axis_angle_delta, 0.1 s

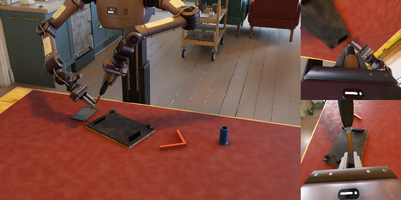R 456 -31 137, 0 78 -62, 100 0 0, 16. L 458 58 274, 0 -48 -87, 55 -73 41, 34. Base. Camera 1922 746 1007, -85 -27 -46, -30 95 -1

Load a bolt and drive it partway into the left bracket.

right position: 0.0 -0.1 0.1
left position: 0.0 0.1 0.2; rotation: -1.00 -0.10 -0.02 0.1; gripper: 0.0
base: 0.0 0.0 0.0
